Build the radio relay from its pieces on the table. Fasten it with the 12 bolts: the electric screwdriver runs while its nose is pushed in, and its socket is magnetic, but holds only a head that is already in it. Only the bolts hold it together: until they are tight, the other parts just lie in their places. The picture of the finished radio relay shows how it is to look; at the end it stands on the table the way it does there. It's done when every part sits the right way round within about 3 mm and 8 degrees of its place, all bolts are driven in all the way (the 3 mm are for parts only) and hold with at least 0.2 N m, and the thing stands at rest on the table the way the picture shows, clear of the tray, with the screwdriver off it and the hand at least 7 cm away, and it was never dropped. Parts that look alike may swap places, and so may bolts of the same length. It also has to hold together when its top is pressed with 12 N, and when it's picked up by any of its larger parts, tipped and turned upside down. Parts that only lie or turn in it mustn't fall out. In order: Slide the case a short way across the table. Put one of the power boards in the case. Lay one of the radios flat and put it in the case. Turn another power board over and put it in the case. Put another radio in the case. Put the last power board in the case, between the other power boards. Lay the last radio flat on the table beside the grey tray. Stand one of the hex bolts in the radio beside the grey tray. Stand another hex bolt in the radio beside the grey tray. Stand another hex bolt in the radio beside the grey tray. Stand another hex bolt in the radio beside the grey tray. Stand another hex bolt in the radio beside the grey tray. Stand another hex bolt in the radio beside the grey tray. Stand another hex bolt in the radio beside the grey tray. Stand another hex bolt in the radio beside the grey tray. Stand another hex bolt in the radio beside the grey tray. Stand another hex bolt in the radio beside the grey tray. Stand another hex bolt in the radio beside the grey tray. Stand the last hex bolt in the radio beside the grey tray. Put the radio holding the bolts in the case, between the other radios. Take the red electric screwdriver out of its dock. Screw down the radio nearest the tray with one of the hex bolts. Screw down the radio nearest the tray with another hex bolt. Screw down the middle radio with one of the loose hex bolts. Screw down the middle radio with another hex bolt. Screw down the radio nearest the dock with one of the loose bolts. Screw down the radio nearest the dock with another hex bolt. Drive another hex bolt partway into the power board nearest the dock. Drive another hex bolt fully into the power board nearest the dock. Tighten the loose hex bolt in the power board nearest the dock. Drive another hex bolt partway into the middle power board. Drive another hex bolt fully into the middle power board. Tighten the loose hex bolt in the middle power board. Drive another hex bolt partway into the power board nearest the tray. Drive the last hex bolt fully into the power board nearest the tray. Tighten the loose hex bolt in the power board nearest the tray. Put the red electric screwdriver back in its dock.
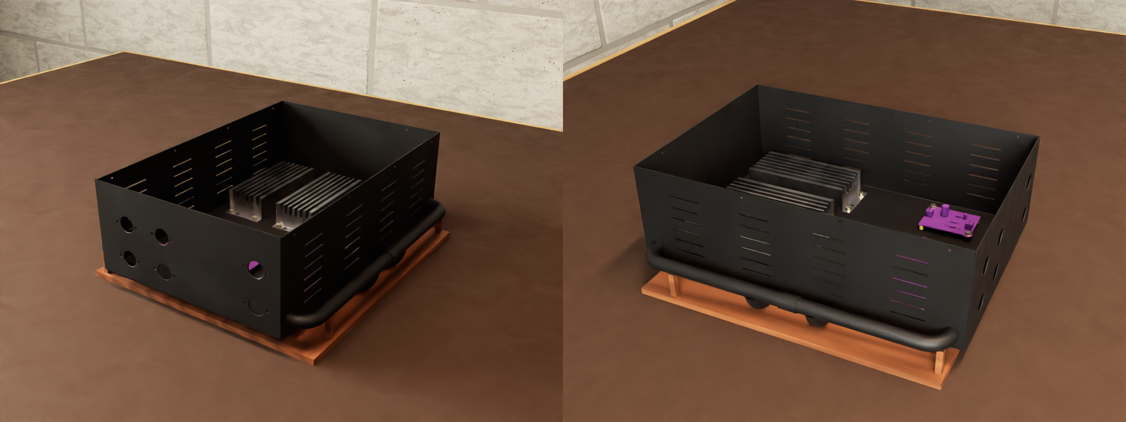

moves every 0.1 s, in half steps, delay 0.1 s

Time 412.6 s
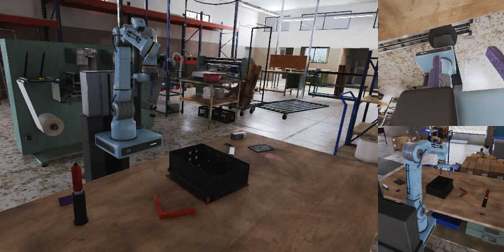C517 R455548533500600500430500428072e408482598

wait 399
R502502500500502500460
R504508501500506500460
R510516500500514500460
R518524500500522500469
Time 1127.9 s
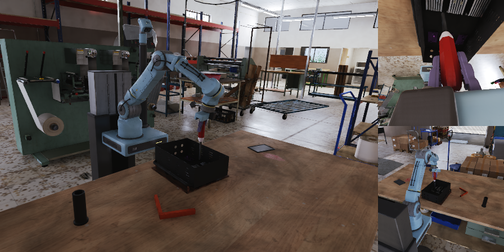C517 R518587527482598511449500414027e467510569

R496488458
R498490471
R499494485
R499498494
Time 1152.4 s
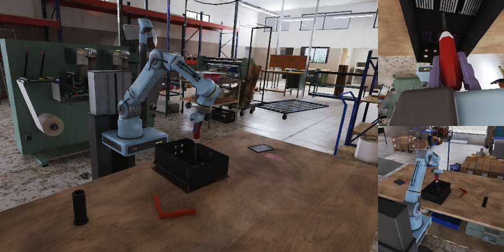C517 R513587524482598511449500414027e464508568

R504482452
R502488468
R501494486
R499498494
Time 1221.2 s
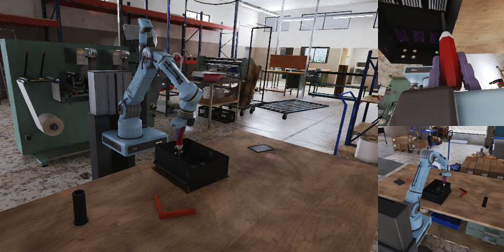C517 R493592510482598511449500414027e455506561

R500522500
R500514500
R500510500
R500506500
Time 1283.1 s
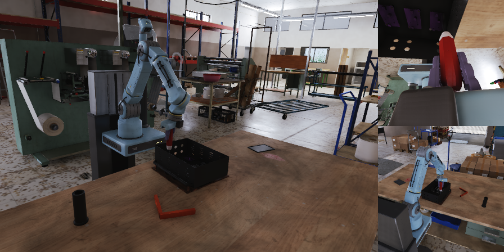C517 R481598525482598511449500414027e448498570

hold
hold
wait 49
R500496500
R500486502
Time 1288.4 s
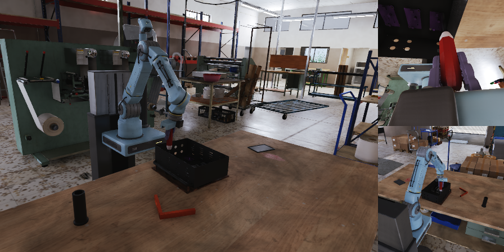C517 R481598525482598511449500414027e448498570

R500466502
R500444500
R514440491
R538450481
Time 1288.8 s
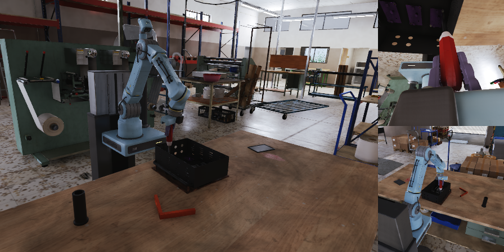C517 R481591525482598511449500414027e446496572

R565470472
R580488469
R587498464
R589502463
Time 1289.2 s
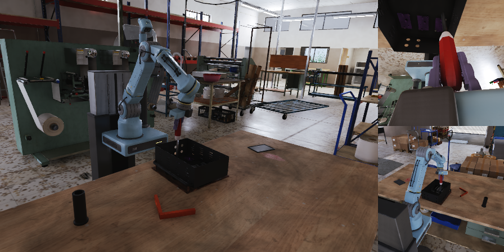C517 R493584520482598511449500414027e452500569

R587500460
R587500464
R580500469
R571500471
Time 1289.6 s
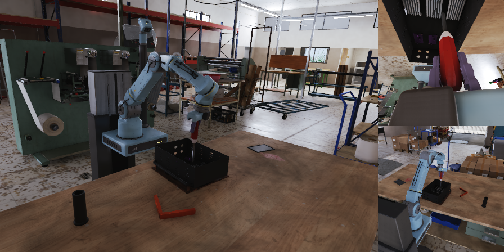C517 R512584512482598511449500414027e465513561

R553500478
R536500485
R518500491
hold
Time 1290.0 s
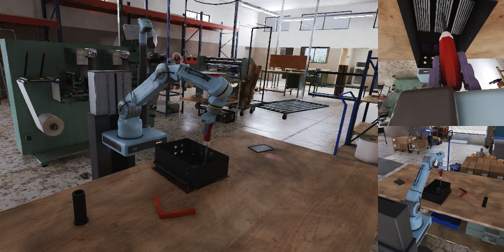C517 R525584507482598511449500414027e474525556

hold
R500498500
hold
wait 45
R500504502
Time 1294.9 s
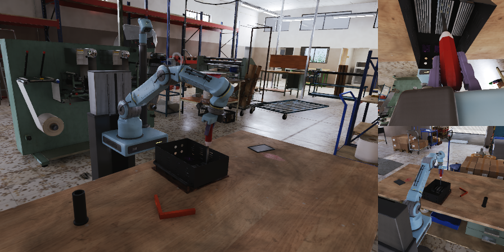C517 R525584507482598511449500414027e474526556

R499512504
R499522506
R496528507
R497526505
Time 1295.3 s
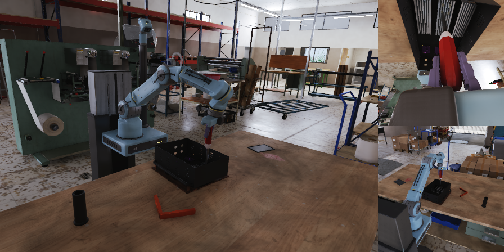C517 R525588508482598511449500414027e474526556

R500520502
R500516502
R500514502
R500510500
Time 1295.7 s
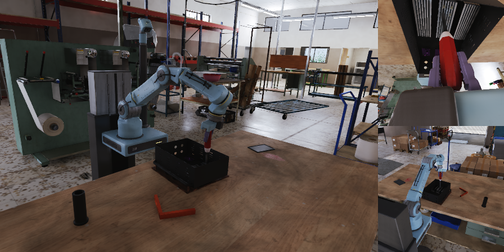C517 R525593508482598511449500414027e474526556

R500508500
hold
R500506500
hold
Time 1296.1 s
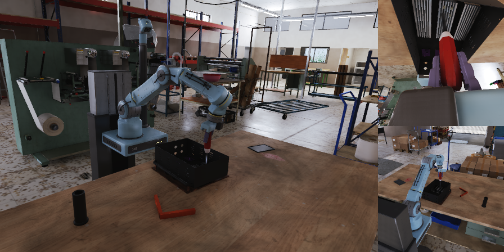C517 R525593508482598511449500414027e474526556

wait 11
R500504500
R500496500
R500484502
R500476500
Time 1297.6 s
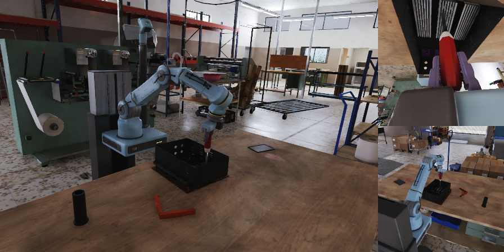C517 R525592508482598511449500414027e474526556

R498472500
R493482507
R483494515
R467500530
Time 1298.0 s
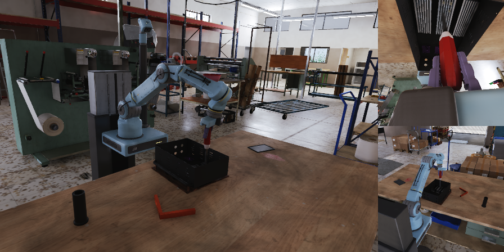C517 R524588509482598511449500414027e473524557

R451500541
R439498551
R432498556
R431498562
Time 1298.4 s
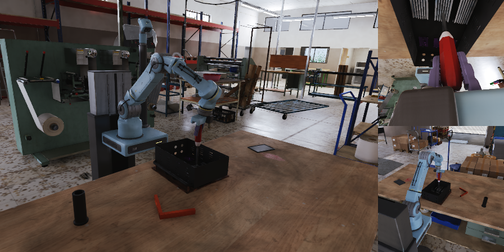C517 R512589519482598511449500414027e466512563

R430496564
R438496557
R444498548
R460498535
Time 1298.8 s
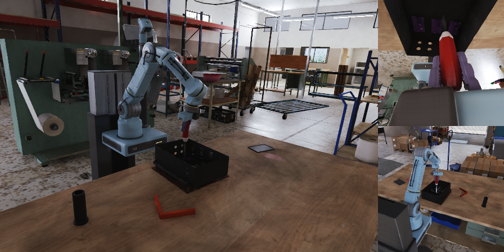C517 R498588532482598511449500414027e455500573

R477498522
R492498509
R497498504
hold
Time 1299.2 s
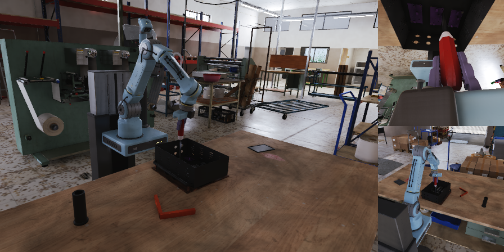C517 R494588536482598511449500414027e450496577

hold
hold
R500500498
hold
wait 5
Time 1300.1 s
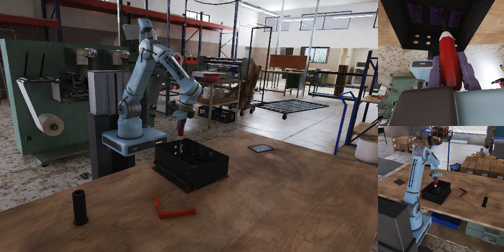C517 R494589536482598511449500414027e450496576

hold
hold
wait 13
R500500500
R500508502
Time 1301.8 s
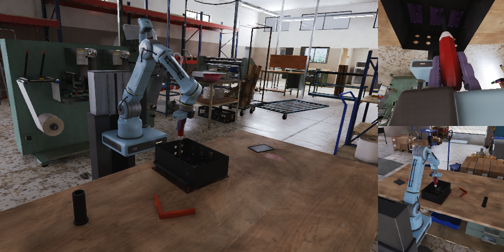C517 R494589536482598511449500414027e450496576

R500518502
R500524502
R500526500
R500518500
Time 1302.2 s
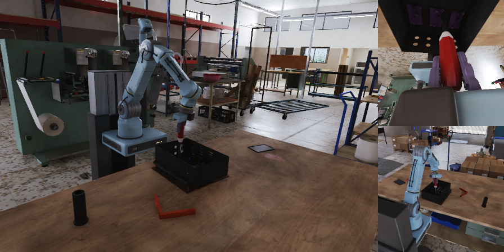C517 R493592536482598511449500414027e452497576

R498512500
R498506500
R500504500
R500502500
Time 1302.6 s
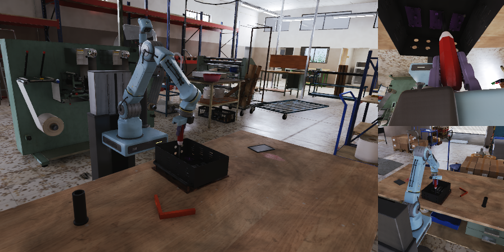C517 R493596536482598511449500414027e453498574

R500502500
hold
hold
hold
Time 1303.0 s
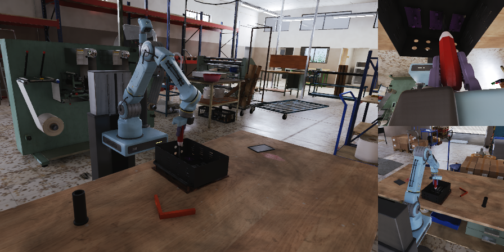C517 R493596536482598511449500414027e453498574

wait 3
R500500500
R500502500
R500502500
R500502500
hold
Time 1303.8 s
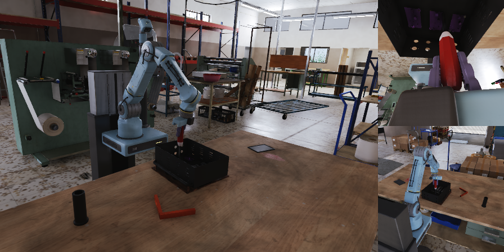C517 R493597536482598511449500414027e453499574

R500500500
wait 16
R500502500
R500504500
R500508500
R500510500
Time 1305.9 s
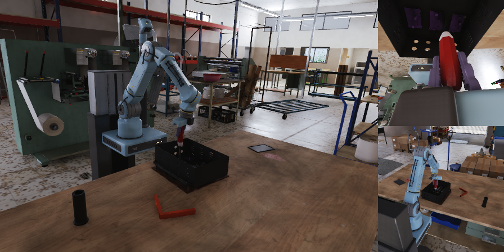C517 R493597536482598511449500414027e453499574

R500510502
hold
hold
R500506500
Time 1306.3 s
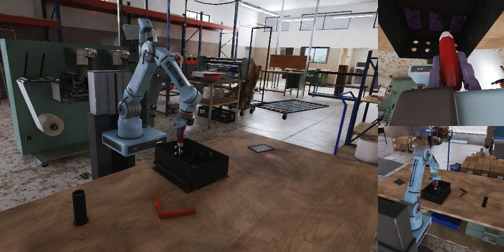C517 R493598536482598510449500414027e453499574

hold
R500508500
hold
hold
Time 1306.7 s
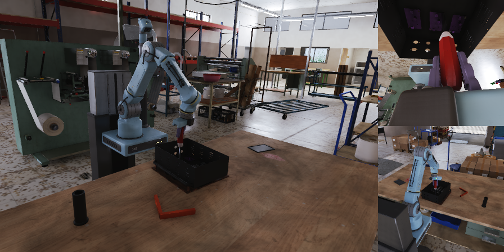C517 R493598536482598510449500414027e454499574

hold
R500502500
R500500500
R500500500
